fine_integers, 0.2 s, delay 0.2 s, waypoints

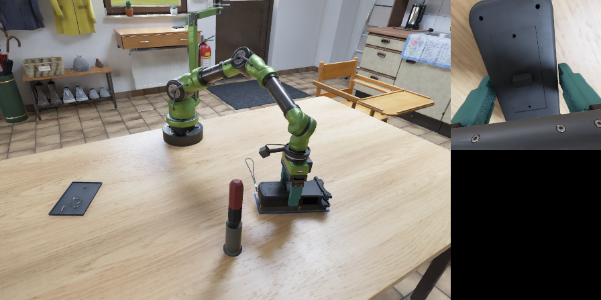R 467 -290 47, -1 1 -100, -35 94 1, 82. Camera 453 -982 584, -22 83 -52, 96 28 3
46703,-28991,4690,5638,-30844,-173,8165

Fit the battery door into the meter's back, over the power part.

46703,-28990,4688,5643,-30844,-159,8205
